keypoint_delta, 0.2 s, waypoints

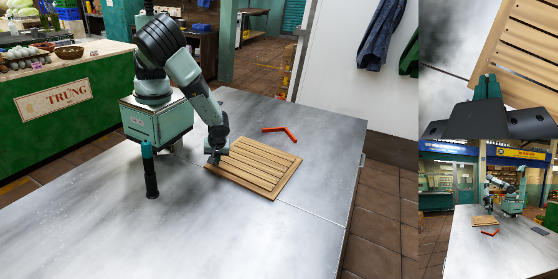R 41 605 809, 1 94 35, 100 1 -5, 6. Camera 649, 1 53 85, 100 -2 0

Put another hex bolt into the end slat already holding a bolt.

R500502501506501498494501498
